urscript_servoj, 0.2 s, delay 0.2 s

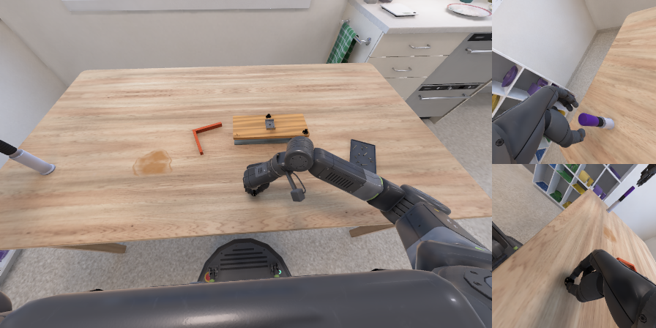R joints 42 39 -57 120 69 -69 -26, 331 -49 17, 0 0 -100, 1 100 0, 0, tips 15 38 124, 16 57 126, 6 44 70, -10 40 61, -21 39 56. L joints 96 68 -60 49 47 -87 33, 471 728 274, -9 -4 -100, -48 -88 8, 45, tips 14 -17 124, 24 -76 126, 6 -77 126, -10 -40 66, -21 -40 59. Torso joints 241. Base. Head -3 53. Camera 108 -2 554, 53 -4 -85, -6 -100 1
servoj([0.7408, 0.6873, -0.9991, 2.1018, 1.2074, -1.2106, -0.4505]) # right
rq_move(255) # right
set_thumb([0.015, 0.038, 0.124]) # right
set_index([0.016, 0.057, 0.126]) # right
set_middle([0.006, 0.044, 0.070]) # right
set_ring([-0.010, 0.040, 0.061]) # right
set_little([-0.021, 0.039, 0.056]) # right
servoj([1.6706, 1.1861, -1.0446, 0.8487, 0.8267, -1.5261, 0.5709]) # left
rq_move(136) # left
set_thumb([0.014, -0.017, 0.124]) # left
set_index([0.024, -0.076, 0.126]) # left
set_middle([0.006, -0.077, 0.126]) # left
set_ring([-0.010, -0.040, 0.066]) # left
set_little([-0.021, -0.040, 0.059]) # left
set_torso([0.241])
set_base([0.000, 0.000, 0.0000])
set_head([-0.0590, 0.9224])

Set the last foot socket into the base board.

servoj([0.7709, 0.6851, -0.9844, 2.1260, 1.2299, -1.2434, -0.4192]) # right
rq_move(254) # right
set_thumb([0.016, 0.045, 0.122]) # right
set_index([0.018, 0.048, 0.123]) # right
set_middle([0.006, 0.044, 0.065]) # right
set_ring([-0.010, 0.041, 0.057]) # right
set_little([-0.021, 0.040, 0.052]) # right
rq_move(137) # left
set_thumb([0.015, -0.017, 0.124]) # left
set_base([0.000, 0.000, -0.0001])
